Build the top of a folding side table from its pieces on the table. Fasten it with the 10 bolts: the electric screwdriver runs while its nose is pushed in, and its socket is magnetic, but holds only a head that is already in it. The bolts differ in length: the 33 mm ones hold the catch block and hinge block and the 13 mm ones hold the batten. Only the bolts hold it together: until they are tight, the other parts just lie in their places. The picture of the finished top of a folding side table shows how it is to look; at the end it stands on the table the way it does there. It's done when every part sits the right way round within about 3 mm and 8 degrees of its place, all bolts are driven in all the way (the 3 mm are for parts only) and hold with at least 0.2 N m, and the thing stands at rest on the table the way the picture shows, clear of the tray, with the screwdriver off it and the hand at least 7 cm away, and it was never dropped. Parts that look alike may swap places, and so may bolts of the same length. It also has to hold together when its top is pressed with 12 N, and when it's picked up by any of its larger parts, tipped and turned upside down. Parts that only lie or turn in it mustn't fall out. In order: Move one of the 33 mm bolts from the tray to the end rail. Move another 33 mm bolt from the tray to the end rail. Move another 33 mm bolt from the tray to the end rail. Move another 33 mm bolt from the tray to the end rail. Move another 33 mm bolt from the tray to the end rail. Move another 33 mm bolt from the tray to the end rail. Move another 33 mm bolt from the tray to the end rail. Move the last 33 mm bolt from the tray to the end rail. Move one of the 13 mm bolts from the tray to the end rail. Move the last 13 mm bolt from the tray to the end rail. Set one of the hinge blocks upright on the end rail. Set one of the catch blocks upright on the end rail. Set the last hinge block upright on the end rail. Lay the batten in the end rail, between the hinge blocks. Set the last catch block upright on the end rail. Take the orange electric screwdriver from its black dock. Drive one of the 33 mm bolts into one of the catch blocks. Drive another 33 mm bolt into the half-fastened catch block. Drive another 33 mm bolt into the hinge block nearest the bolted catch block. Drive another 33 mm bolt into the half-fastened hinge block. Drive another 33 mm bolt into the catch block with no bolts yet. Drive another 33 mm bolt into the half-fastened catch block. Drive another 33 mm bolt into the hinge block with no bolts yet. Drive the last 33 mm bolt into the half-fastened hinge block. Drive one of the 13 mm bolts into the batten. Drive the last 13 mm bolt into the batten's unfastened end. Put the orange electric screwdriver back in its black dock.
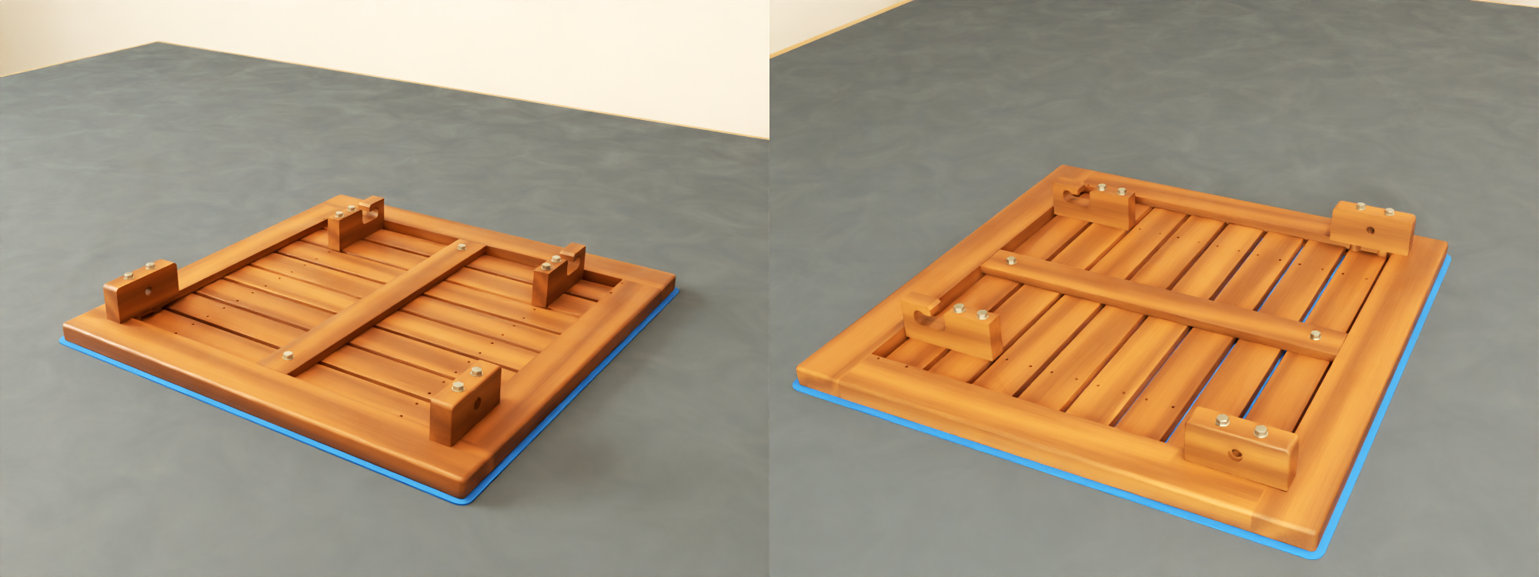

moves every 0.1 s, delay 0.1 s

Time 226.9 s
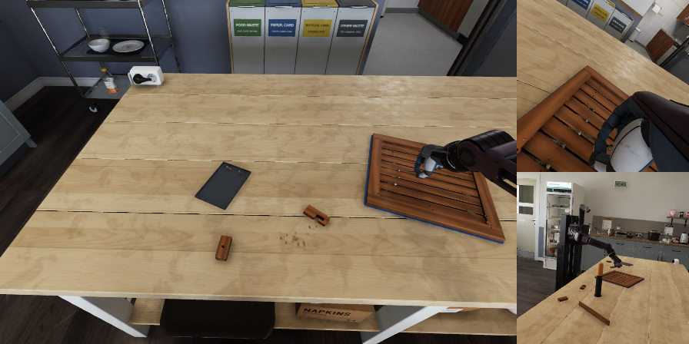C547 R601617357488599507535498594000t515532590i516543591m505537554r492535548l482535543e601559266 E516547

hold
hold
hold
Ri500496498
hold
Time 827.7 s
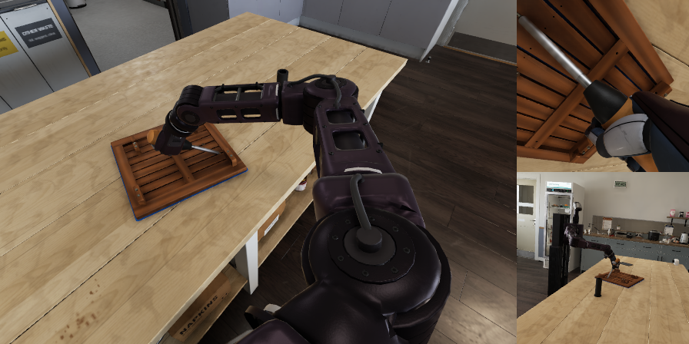C550 R437610372436537568482578441000t531551588i517529567m505525565r493521562l482523563e530563338 E449550

R503495500498500502500
R502495500498500502500
R502495500498500502500
R503495500499500502500
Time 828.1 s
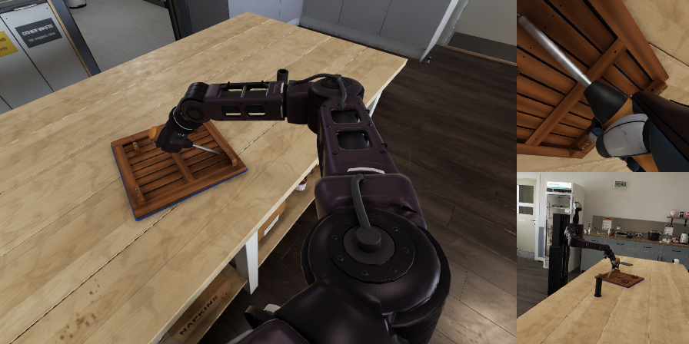C550 R438608372435536567479576438000t531551588i516529567m505525565r493521562l482523563e532563338 E449550

hold
R501497499
R500498498499500500500
hold
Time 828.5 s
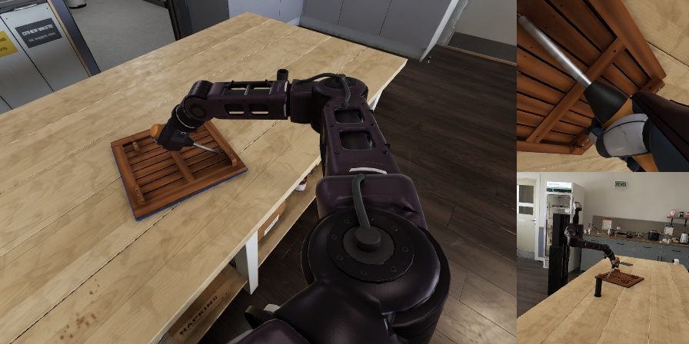C550 R438607373434535566477575438000t531551588i516529567m505525565r493521562l482523563e533563338 E449550

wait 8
Rr499514482
R501499499
R502501500
R503502500
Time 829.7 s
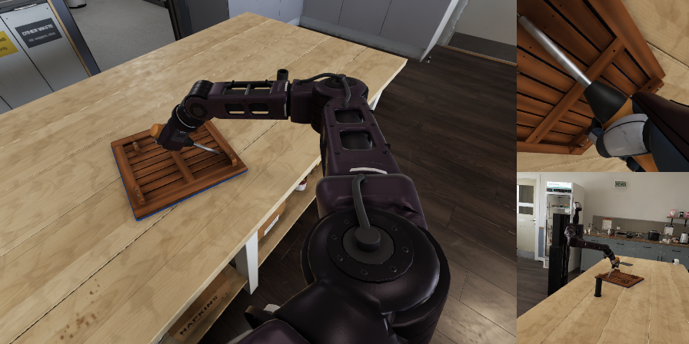C550 R438608373434535566477574437000t531551588i516529567m505525565r493522562l482523563e533563338 E449550

R503502500
R504503500r498513481
hold
hold
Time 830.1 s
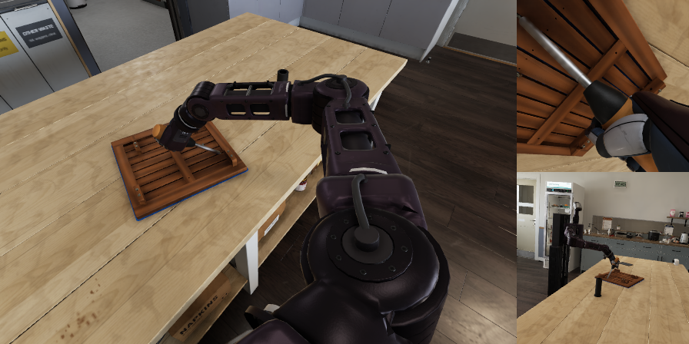C550 R439608374434535566477574437000t531551588i516529567m505525565r493522562l482523563e534563338 E449550

hold
hold
R502502500
hold
hold
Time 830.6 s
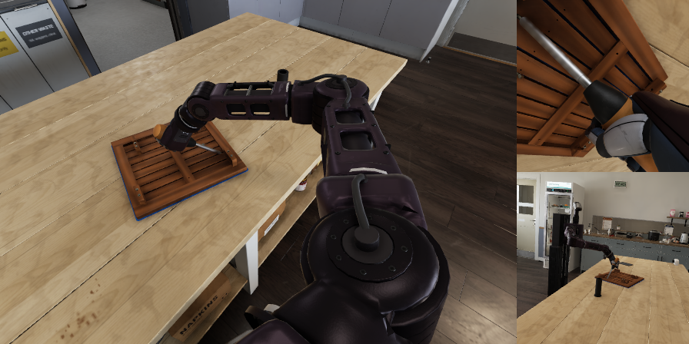C550 R439609374434536566477574437000t531551588i516529567m505525565r493522562l482523563e534563338 E449550

Ri499507476
hold
R503502500
hold
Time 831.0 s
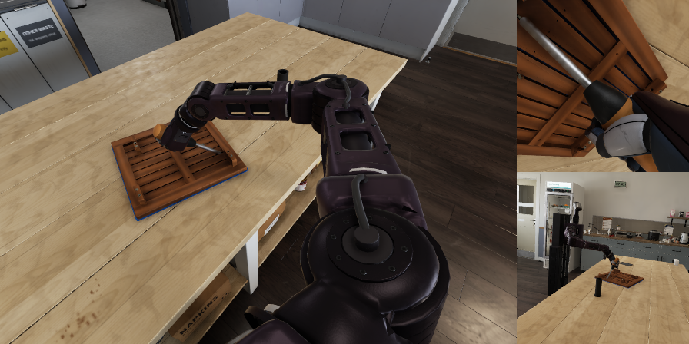C550 R439609374434536566477574437000t530551588i516529567m505525565r493522562l482523563e534563338 E449550

hold
Ri500507476
hold
hold
